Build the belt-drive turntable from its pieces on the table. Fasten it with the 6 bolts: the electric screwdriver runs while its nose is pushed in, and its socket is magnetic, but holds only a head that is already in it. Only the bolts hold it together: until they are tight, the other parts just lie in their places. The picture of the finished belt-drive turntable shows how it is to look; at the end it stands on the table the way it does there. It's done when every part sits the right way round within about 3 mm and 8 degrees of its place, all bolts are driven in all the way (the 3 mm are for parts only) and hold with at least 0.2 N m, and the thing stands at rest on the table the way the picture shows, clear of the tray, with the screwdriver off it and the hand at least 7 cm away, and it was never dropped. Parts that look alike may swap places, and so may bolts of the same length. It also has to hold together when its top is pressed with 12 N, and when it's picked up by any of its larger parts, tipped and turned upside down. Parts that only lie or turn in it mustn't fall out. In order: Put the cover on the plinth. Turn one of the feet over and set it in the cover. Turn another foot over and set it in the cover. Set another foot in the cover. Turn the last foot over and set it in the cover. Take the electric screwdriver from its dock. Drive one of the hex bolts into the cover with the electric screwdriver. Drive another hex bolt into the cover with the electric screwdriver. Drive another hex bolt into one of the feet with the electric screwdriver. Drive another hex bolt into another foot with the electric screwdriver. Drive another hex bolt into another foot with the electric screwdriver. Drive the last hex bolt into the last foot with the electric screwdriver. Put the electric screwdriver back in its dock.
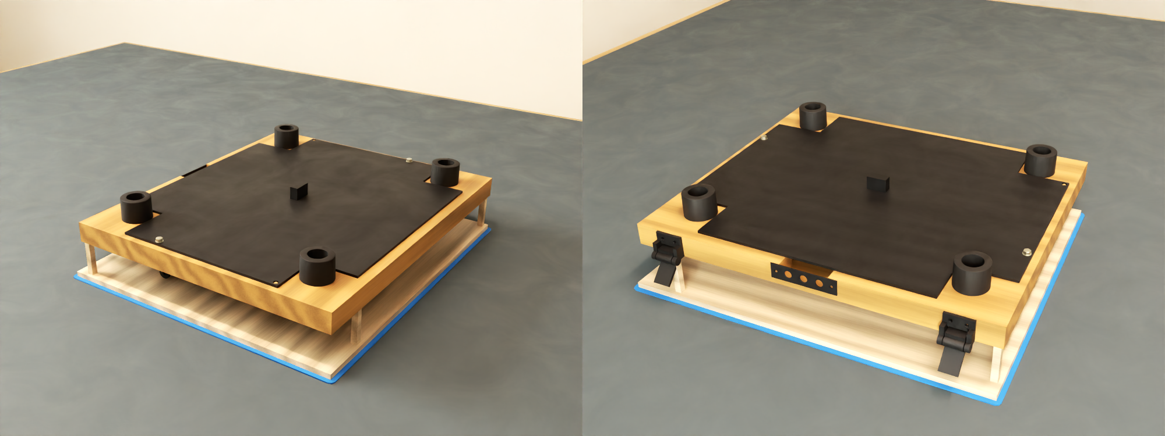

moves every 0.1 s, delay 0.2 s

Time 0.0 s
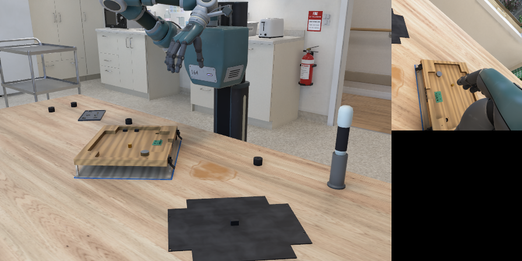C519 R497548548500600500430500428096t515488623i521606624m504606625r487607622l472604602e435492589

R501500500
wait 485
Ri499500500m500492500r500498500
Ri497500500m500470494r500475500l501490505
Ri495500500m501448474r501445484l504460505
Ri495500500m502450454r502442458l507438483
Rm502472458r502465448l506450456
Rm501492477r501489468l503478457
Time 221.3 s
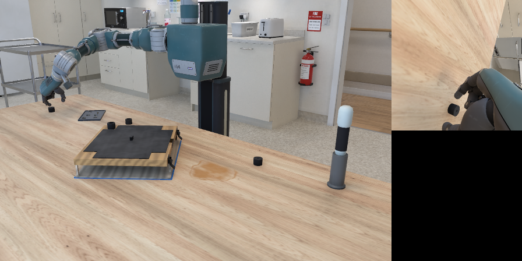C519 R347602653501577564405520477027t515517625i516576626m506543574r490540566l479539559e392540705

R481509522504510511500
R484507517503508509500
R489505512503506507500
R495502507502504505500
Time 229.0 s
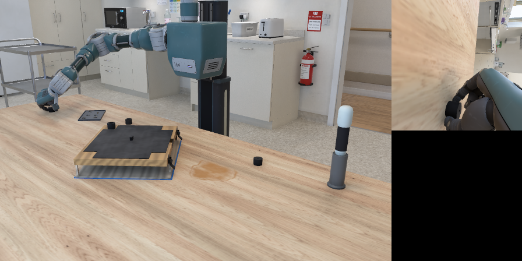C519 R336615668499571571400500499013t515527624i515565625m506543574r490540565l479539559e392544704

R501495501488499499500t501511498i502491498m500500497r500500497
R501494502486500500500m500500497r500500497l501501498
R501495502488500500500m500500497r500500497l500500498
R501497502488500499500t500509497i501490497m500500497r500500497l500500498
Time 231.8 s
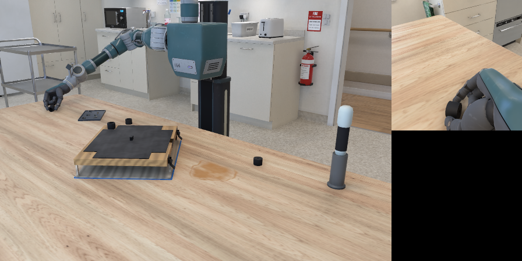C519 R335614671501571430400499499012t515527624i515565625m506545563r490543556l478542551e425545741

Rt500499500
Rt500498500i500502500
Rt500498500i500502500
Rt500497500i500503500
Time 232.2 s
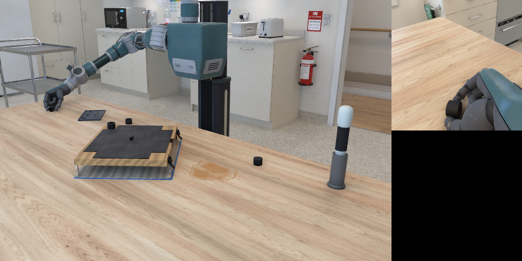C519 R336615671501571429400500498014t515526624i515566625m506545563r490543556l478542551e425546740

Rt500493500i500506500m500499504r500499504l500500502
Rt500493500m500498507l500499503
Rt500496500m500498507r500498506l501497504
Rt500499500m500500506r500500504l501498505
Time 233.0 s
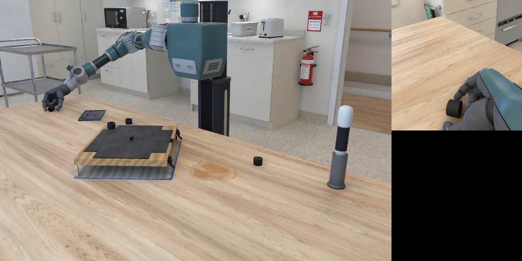C519 R335615671501573432400500499024t515520624i515573625m506543573r490542563l479540558e424542740

R502497498509500501500r500499501l500500501
R502498497509499501500e490482492
R502498496509499500500r500499501
R502498495509500500500
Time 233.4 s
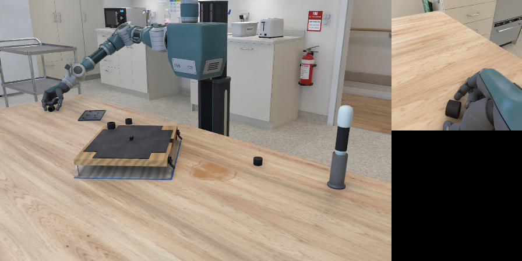C519 R335615671501581441400500498023t515520624i515573625m506544574r490541565l479539559e419532737

R503499496510500500500e494494495
R503498496511500501500
R502499497514500501500
R502499496517500501500
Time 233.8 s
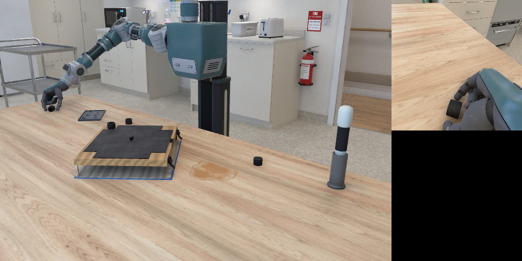C519 R336614671501589455400500498023t515520624i515573625m506544574r490540566l479539559e417529735

R501498496519500501500
R501498496519500501500
R501499497519500501500
R501499496518500501500
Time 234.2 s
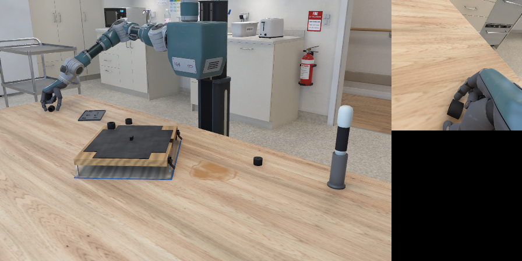C519 R335614670501597476400500498023t515520624i515573625m506544574r490540566l479539559e414531733

R501499496518500501500
R501499496519500501500
R501499496519500501500
R501500497518500501500
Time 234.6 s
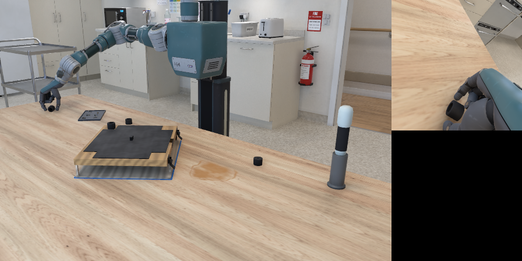C519 R335614670500600503400500498023t515520624i515573625m506544574r490540566l479539559e408535728

R502501497518500501500
R502500497519500501500
R502500496519500501500
R502501496518500501500
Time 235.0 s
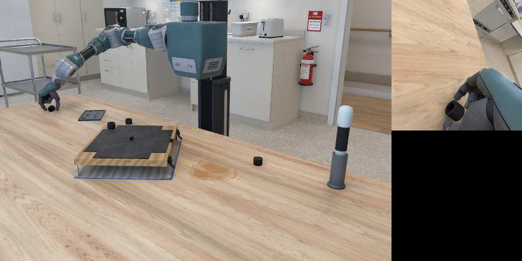C519 R335614669499594533400500498023t515520624i515573625m506544574r490540566l479539559e402539721

R502501497518500501500
R501501497518500501500
R501501497517500501500
R502501497515500500500
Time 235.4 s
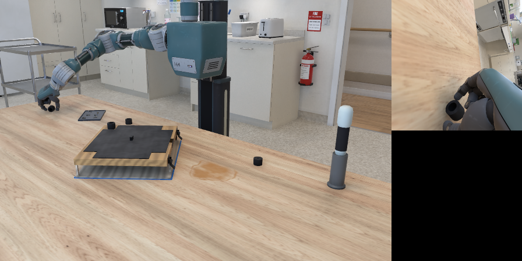C519 R335614669499584554400500498023t515520624i515573625m506544574r490540566l479539559e396545712

R502500498511500500500
R502500500507500501500
R502500500504500501500
hold
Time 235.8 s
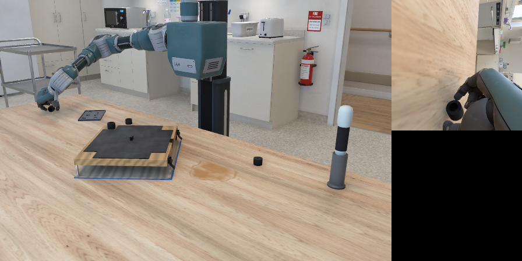C519 R336614668499572569400500498023t515520624i515573625m506544574r490540566l479539559e393548706

R501499500
hold
hold
hold
hold
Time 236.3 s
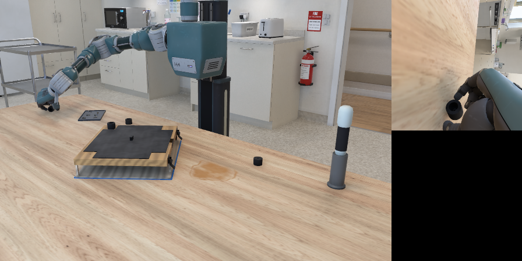C519 R336614669499571571400500498023t515520624i515573625m506544574r490540566l479539559e393548706

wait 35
R501499501500499500500
R501498501t500503500i500497500
R501498501500499500500t500509500i500491500
Rt500502500i500498500
Rt500506499i500494499m500500499r500500499l500500499
Rt500510498i501490498m500500497r500500497l501500497
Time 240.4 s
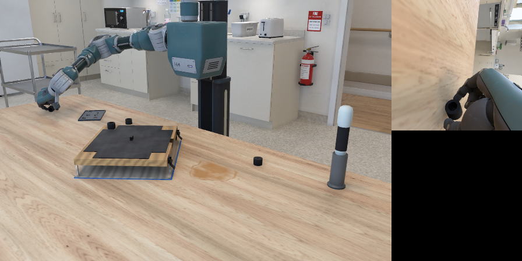C519 R336614669498571571400500497015t515526624i515568626m506544574r490540566l479539559e393548706

Ri501490498
Rt501509498i501491498m500500497r500500497l501500497
Rt501510498i501491498m500500497r500500497
Rm500500497l500500498
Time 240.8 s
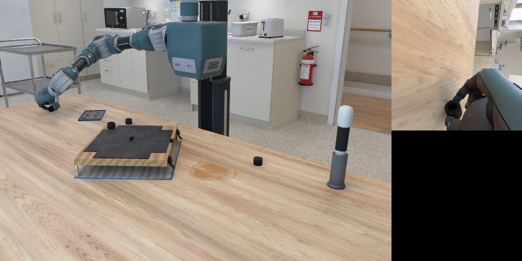C519 R336614669498571571400500497012t515528624i515566625m507544571r490540563l479539556e393548706

Rm500500497r500500497l500500498
Rt501509498m500500497l500500498
Rm500500497r500501497l500501498
Rm500500497l500501498
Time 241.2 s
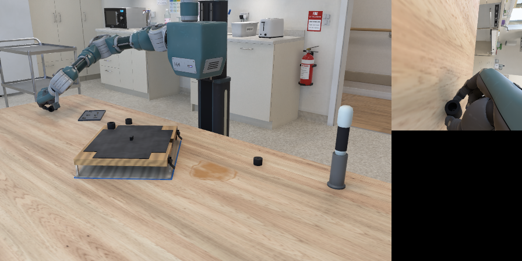C519 R336614669498571571400500497012t515528624i515566625m507544567r490540559l479539554e393548706

Rm500501498r500501498
Rm500501498r500501498l500501499
hold
Rr500501499l500501499
Rr500502499
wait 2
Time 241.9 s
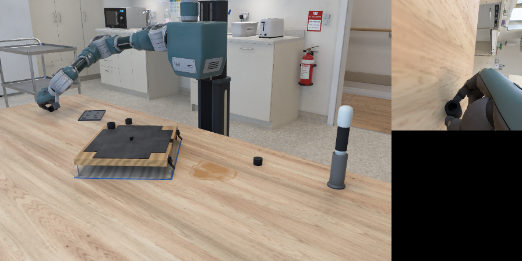C519 R336614669498571571400500497012t515528624i515566625m507545563r490543556l478542551e393548706

hold
R501495498
R502489496499499500500
R503485487495497501500
R504484477491496503500
R506484466488494504500
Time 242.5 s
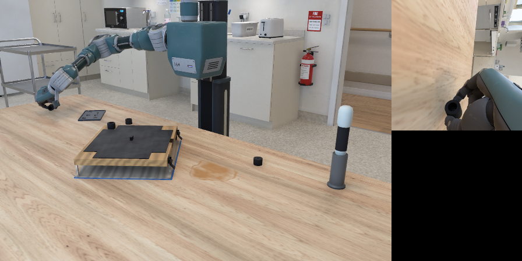C519 R336610665495574567400499494012t515528624i515566625m507545563r490543556l478542551e394547707

R508484459486492504500
R509486455485492504500
R510490454484492504500
R511494453483491503500
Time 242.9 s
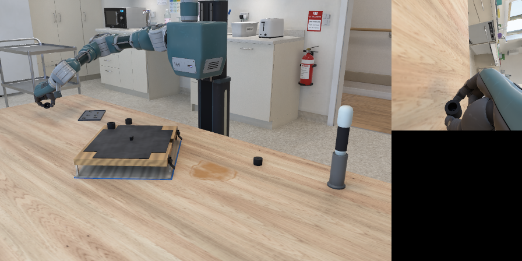C519 R338605649485584552401491486012t515528624i515566625m507545563r490543556l478542551e393546706

R511496453483490502500
R512497452484490501500t500509498e496502490
R513497451484491501500
R515497451484491500500
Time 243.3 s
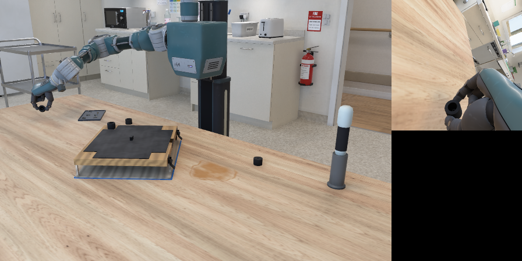C519 R341603628476593528405483475012t515528624i515566625m507545563r490543556l478542551e391548702

R517498452484490499500i502490497
R518497453484490499500t501509498
R518496453485490498500e496506486
R519497453486490497500i501491498
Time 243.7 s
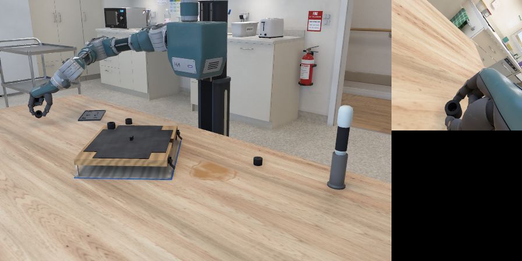C519 R347603603475597499409476466012t515528624i516565625m507545563r490543556l478542551e390551696

R520497452486490497500
R521497454486489496500
R522496456487489496500
R523494458487489495500e499506484
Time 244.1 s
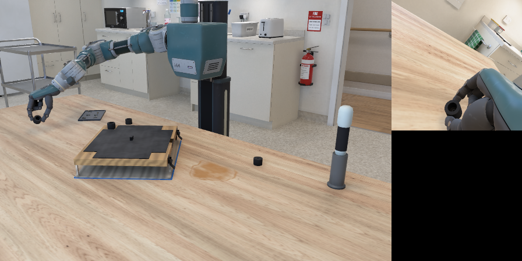C519 R354602584480596479413473458012t515528624i516566625m507545563r490543556l478542551e388555688

R525493458488488495500
R525493458489488494500
R526493458490488493500
R527492458490487493500e499504477
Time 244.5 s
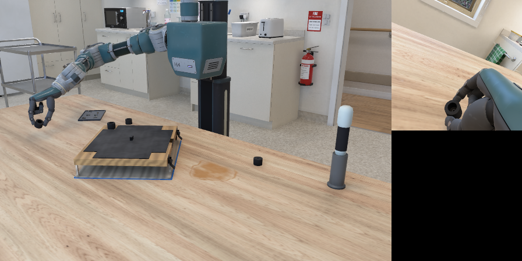C519 R364599565493592460419471449012t515528624i516565625m507545563r490543556l478542551e387558680

R528492458491487493500
R530492459492487492500
R532492462493487492500
R533492463495486492500
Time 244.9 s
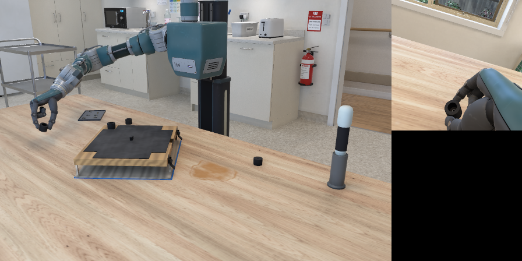C519 R376596546511585449427473438012t515528624i516565625m507545563r490543556l478542551e387560669

R535492463496485491500e500490468
R536492463497485491500t502510498
R536492463498485491500
R536493464500485491500
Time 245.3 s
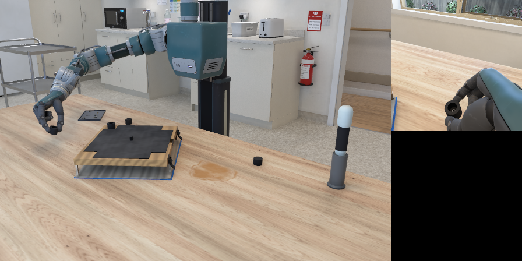C519 R391593529533579449438477425012t515528624i516566625m507545563r490543556l478542551e387557656

R536493466502485491500
R537495467504484492500
R537499468505484492500
R536506470506485492500t500509497
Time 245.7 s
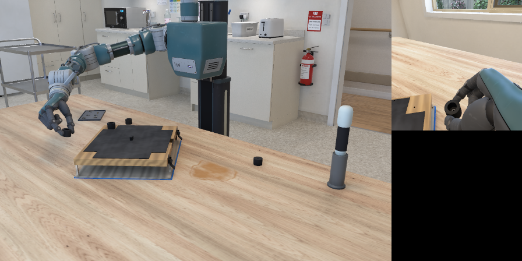C519 R408590513556574463457487410012t516528624i515566625m507545563r490543556l478542551e391554638

R533512474506487494500
R527513481505489496500
R520510487504492497500t501509498
R512506494
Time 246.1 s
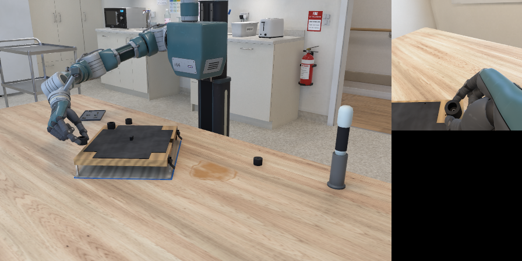C519 R420594503567571479473497404012t515528624i515566625m507545563r490543556l478542551e403560619

R506502498501499500500
hold
hold
hold
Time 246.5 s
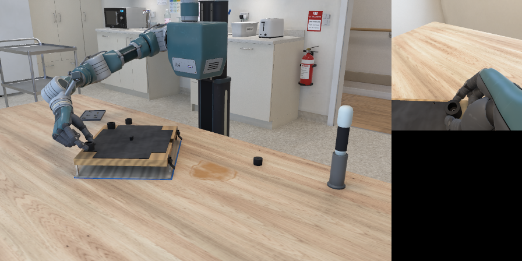C519 R422596502569570483476500403012t516528624i515566625m507545563r490543556l478542551e406560615

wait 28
Rt500509498
hold
hold
Rt501509498
hold
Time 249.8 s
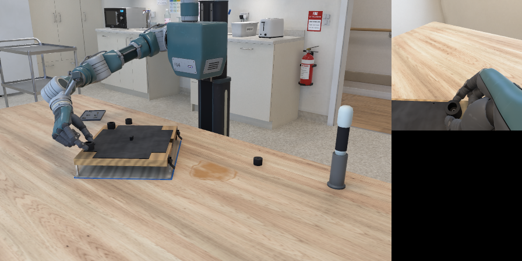C519 R422596502569570483476500403012t515528624i515566625m507545563r490543556l478542551e406560616

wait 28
Rt502509498
hold
Rt501509498
hold
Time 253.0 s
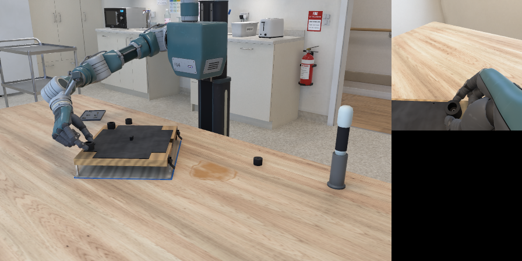C519 R422596502569570483476500403012t516528624i516565625m507545563r490543556l478542551e406560616

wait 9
Rt500509498
R501504501
R501509501500500499500
R501511501
R502508501
R502504501
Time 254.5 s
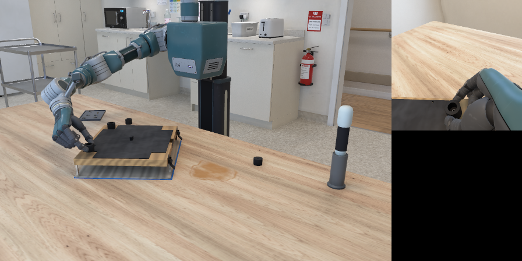C519 R422599502570570483476500403012t515528624i516565625m507545563r490543556l478542551e407562615

R502501501
hold
hold
hold
hold
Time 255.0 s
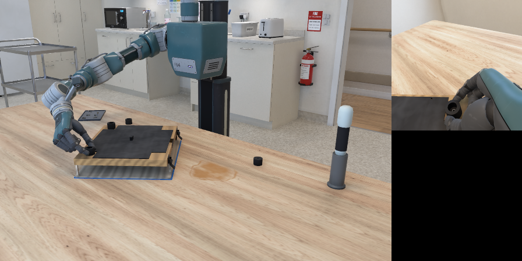C519 R422600502570570483476500403014t516527624i515567626m507545563r490543556l478542551e407563616

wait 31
Rt500505499i500494499
Rt500501500i500499500
Rt500499500i500501500
Rt500498500i500501500
Rt500498500i500502500
Rt500497500i501502500
Rt499492500i500507500m500499503r500498502l500499502
Rt499490500m500499507r500499504l500499503
Rt498491500m500499508r500498507l501498506
Rt499494500m500500506l500500504
Rt499496500i500501500m500500504r500500504l500500502
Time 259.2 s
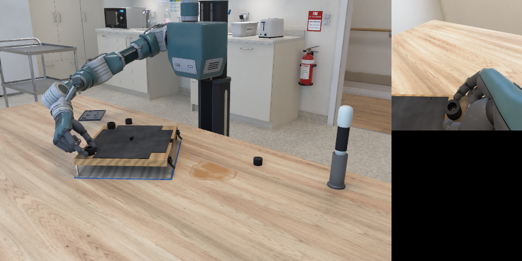C519 R422600502570570483476500403025t516519624i515574626m507543568r490542559l478540553e407563616

Rt499497500m500500503r500500502l500500502
R500497501t498499500r500500502
R498491501
R495484501i500502500r500500502l500500501e496490499
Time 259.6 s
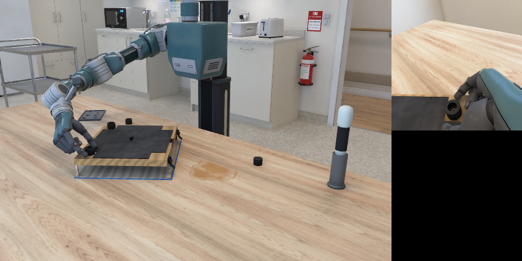C519 R422600502570570483476500403030t515515624i515575626m507543574r490541564l478540558e407562616

R494480502t501501500r500499501l500500501
R494479502t501502500l501499502
R495484503
R496489502
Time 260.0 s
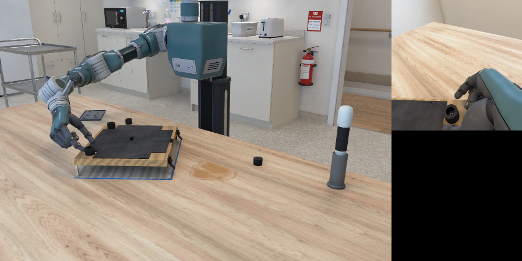C519 R419593503570570483476500403030t515515624i515577626m507543574r490540566l479539559e404558616

hold
hold
hold
hold
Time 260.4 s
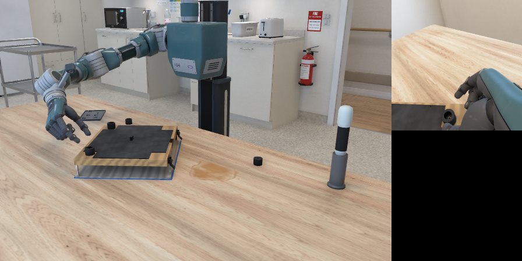C519 R418590503570570483476500403029t515516624i515577626m507543574r490540566l479539560e404557617

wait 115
R502496505500499500500t500501500i500499500
R503490513500497501500
R502486524501494502500
R502485534501491502500
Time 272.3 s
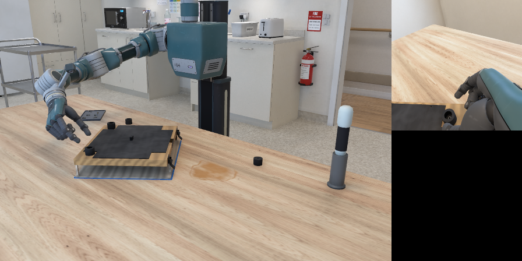C519 R418589505570570484477500403028t515517624i515577626m507543574r490540566l479539560e402557619

R502488541502489502500e482494526
R503492546502487502500
R503495548502486502500
R504498550502486502500
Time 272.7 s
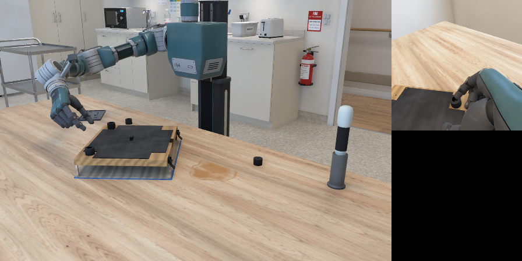C519 R419584520569572494490501401028t515517624i515576626m507543574r490540566l479539560e394554631

R504497551501486501500
R504497551501486501500e488500531
R504498551501486501500
R505498549501486501500
